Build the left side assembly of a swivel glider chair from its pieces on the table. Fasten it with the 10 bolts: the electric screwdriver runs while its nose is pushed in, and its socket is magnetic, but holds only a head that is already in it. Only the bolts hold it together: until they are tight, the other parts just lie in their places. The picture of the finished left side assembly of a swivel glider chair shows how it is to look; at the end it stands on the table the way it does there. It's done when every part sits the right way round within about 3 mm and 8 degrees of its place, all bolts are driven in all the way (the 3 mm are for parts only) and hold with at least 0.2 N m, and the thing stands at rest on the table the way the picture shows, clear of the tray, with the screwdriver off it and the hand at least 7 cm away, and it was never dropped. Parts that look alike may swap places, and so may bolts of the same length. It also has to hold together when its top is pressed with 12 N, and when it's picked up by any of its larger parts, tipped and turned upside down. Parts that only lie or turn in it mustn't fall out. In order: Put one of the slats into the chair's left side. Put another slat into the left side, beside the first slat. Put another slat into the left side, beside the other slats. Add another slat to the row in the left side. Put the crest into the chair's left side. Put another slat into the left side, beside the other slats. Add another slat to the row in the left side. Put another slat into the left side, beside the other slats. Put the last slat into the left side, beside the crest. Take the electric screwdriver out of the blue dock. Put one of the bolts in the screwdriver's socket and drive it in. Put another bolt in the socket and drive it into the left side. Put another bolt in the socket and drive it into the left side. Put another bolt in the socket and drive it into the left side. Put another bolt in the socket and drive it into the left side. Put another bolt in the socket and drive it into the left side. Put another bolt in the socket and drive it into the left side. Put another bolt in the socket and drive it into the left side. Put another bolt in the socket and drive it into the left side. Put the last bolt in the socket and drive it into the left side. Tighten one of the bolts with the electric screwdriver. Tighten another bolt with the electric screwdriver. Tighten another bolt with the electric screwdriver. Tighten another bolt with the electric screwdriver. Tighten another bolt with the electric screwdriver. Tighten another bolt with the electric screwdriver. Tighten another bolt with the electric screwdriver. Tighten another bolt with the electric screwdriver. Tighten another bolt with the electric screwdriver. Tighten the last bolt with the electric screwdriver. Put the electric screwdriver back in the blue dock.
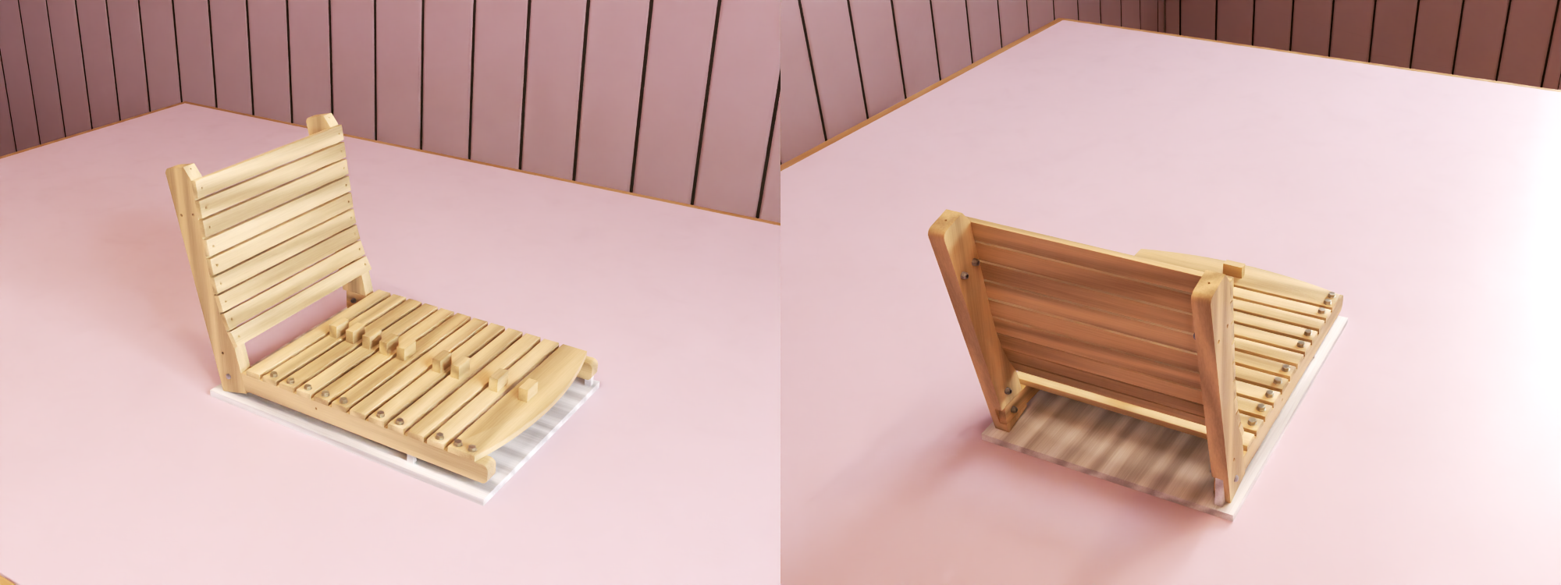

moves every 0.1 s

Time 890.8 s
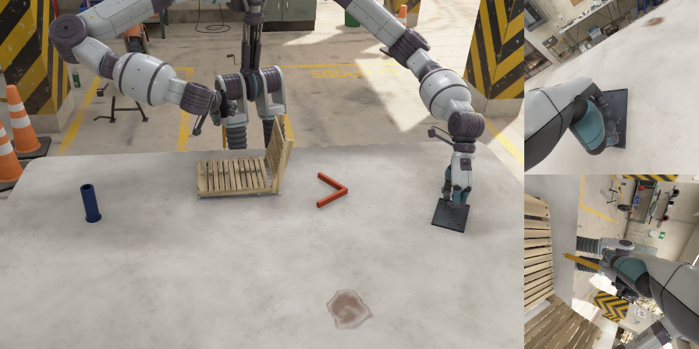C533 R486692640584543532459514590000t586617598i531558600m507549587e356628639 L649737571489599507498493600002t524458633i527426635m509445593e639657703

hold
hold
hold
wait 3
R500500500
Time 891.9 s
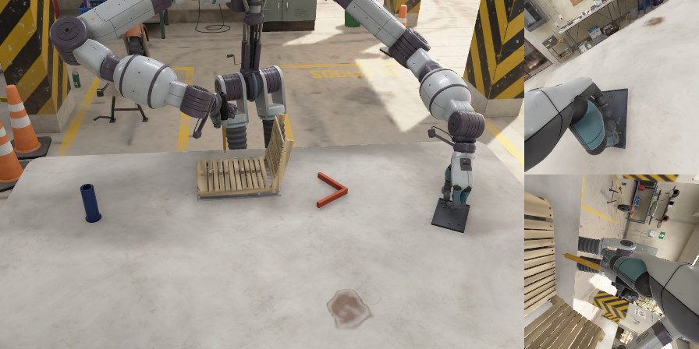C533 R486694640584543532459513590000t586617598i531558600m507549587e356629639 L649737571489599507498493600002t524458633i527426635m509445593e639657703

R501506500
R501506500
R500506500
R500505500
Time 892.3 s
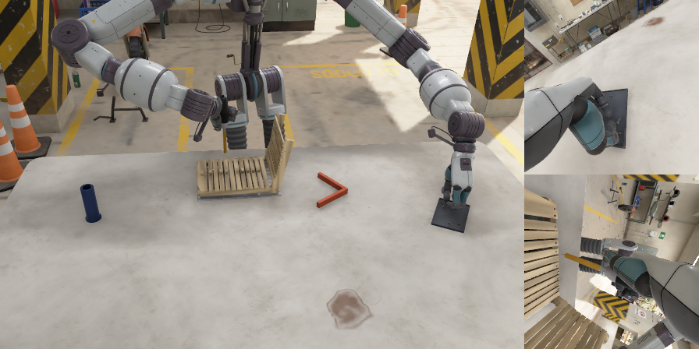C533 R487698640584543532459514590000t586617598i531558600m507549587e357631639 L649737571489599507498493600002t524458633i527426635m509445593e639657703

R500505500
R500506501
R499506501
R499505501
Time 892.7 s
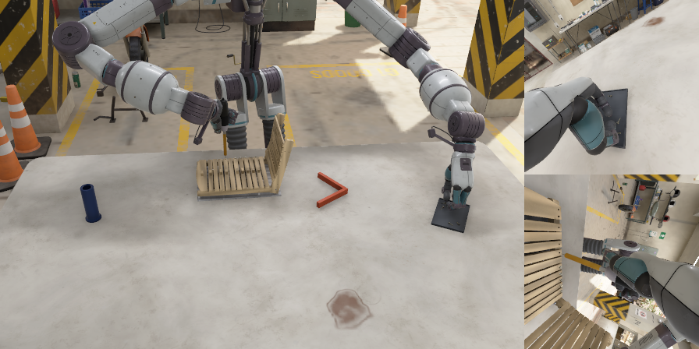C533 R487700640584543532459514590000t586617598i531558600m507549587e357633640 L649737571489599507498493600002t524458633i527426635m509445593e639657703

R500503501
R500502501
hold
hold
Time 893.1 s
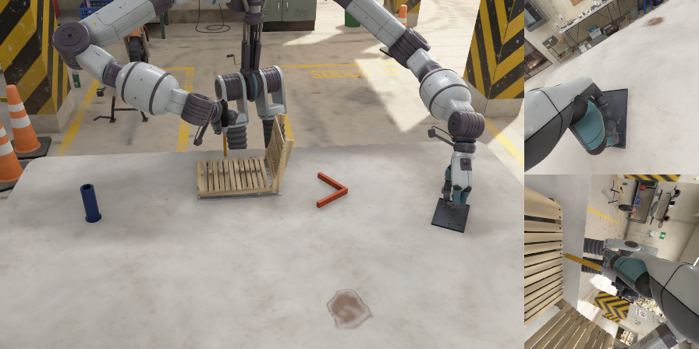C533 R487701640584543532459514590000t586617598i531558600m507549587e357633640 L649737571489599507498493600002t524458633i527426635m509445593e639657703

R500500500
hold
hold
hold
hold
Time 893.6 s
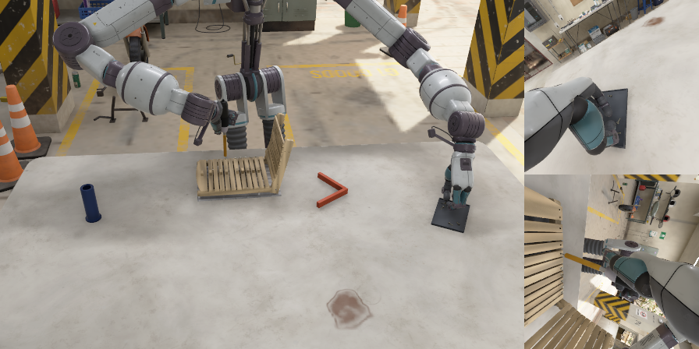C533 R487701640584543532459514590000t586617598i531558600m507549587e357634640 L649737571489599507498493600002t524458633i527426635m509445593e639657703

R499499501
R499499500
R499500499
R500500499
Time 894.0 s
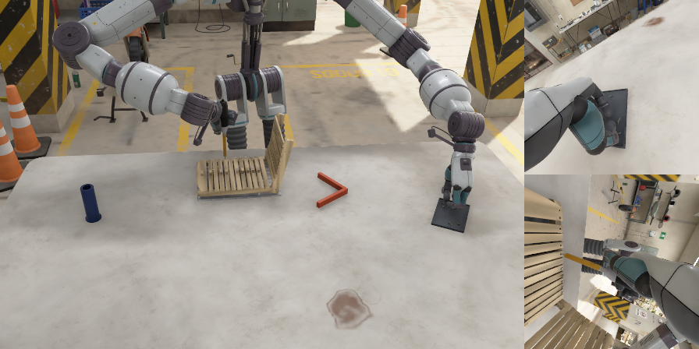C533 R486701640584543532459514590000t586617598i531558600m507549587e357633640 L649737571489599507498493600002t524458633i527426635m509445593e639657703

R501500500
hold
R501500501
R500501501
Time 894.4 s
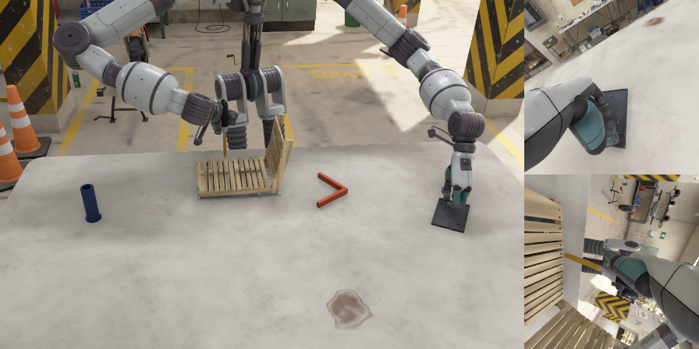C533 R487701640584544532459514590000t586617597i531558600m507549587e357634640 L649737571489599507498493600002t524458633i527426635m509445593e639657703

R499501500
hold
R500502500
hold
hold
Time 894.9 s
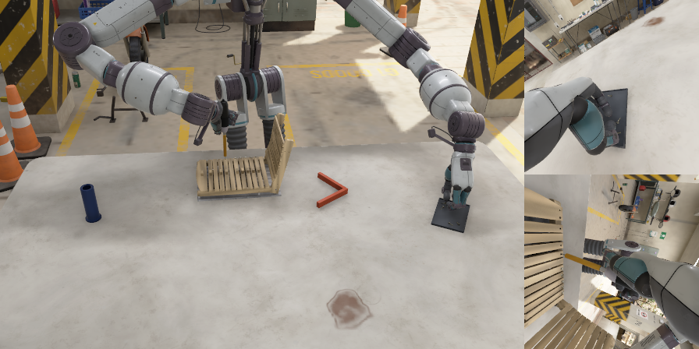C533 R487701640584544532458514590000t586617598i531558600m507549587e357634640 L649737571489599507498493600002t524458633i527426635m509445593e639657703

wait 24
R500500499
R500499499
R501498499
R501497500
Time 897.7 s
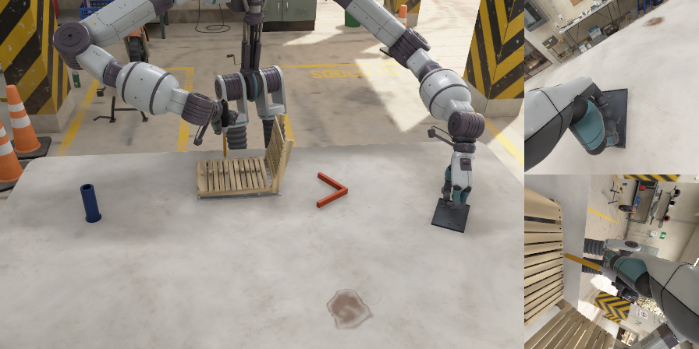C533 R487701640584544532459514590000t586617598i531558600m507549587e358634640 L649737571489599507498493600002t524458633i527426635m509445593e639657703

R501496500
hold
hold
hold
